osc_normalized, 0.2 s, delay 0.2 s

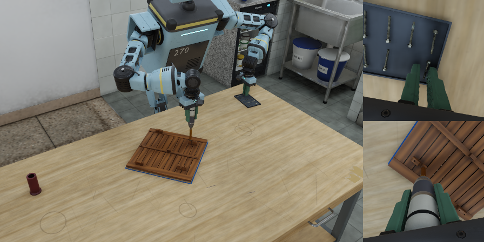R 484 -244 172, 1 0 -100, 1 -100 0, 31. L 258 334 20, 1 0 -100, -99 14 0, 12. Base. Camera 1628 -1096 1143, -67 47 -57, 56 83 3

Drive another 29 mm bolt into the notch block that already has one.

[0.000, 0.000, 0.000, 0.000, 0.000, 0.000, 0.97, -0.005, -0.003, -0.014, 0.000, 0.000, 0.000, 0.79, 0.000, 0.000, 0.000]
